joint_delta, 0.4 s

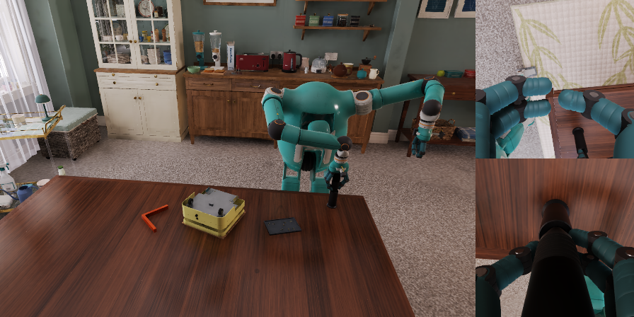R joints 90 18 -78 87 -95 85 -10, 378 81 110, -6 -1 -100, 12 -99 0, 22, tips 0 -20 145, 12 21 147, -12 16 146. L joints 72 111 -62 118 -72 83 16, 331 439 271, 0 0 -100, 98 -18 0, 6, tips 0 12 129, 12 -11 131, -12 -11 131. Torso joints 481. Base. Camera 1708 -275 922, -89 -8 -46, -9 100 1

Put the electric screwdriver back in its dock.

R499500499499499499499485t500530485i500471486m500482493 L500500500500500500500501t500499501i500500500m500500500 B500500500
